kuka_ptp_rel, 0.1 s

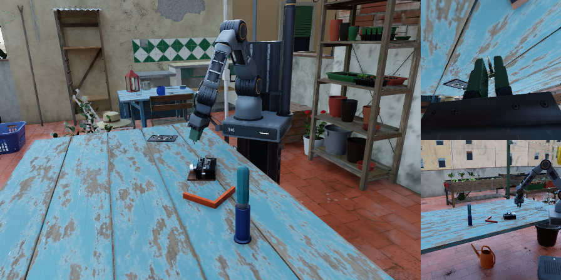R joints 5 27 115 -31 39 112, 476 -97 880, 3 -33 -94, 100 -2 4, 13. Torso joints 472. Base. Camera 1533 494 1277, -85 -42 -32, -43 90 -3

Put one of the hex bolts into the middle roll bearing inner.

PTP_REL {A1 -3.42, A2 1.96, A3 -3.10, A4 -2.31, A5 3.52, A6 5.02}
GRIP(7.1)
